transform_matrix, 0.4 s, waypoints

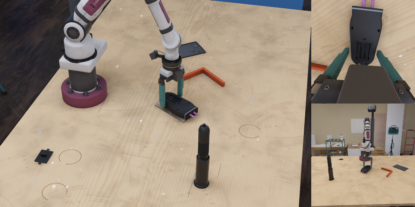R 335 10 40, 0 0 -100, -51 -86 0, 78. Camera 686 -1460 1160, -21 77 -60, 96 26 -1
matrix: 0.860 -0.511 0.001 0.335 -0.511 -0.860 0.000 0.010 0.001 -0.001 -1.000 0.040; gripper: 0.078

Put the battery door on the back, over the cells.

matrix: 0.838 -0.546 0.002 0.335 -0.546 -0.838 0.000 -0.010 0.002 -0.001 -1.000 0.071
